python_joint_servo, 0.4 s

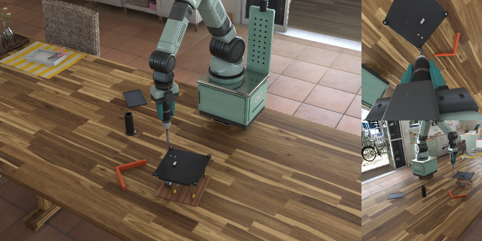R joints 12 23 12 110 -6 47 -59, 439 -53 285, 0 0 -100, 88 -48 0, 37. Camera 1577 808 1263, -67 -47 -58, -55 83 -4
arm.servo_j([0.217, 0.408, 0.205, 1.921, -0.112, 0.823, -1.024])
arm.gripper.move(0.037)

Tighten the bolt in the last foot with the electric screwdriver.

arm.servo_j([0.225, 0.437, 0.199, 1.936, -0.120, 0.780, -1.031])
arm.gripper.move(0.027)
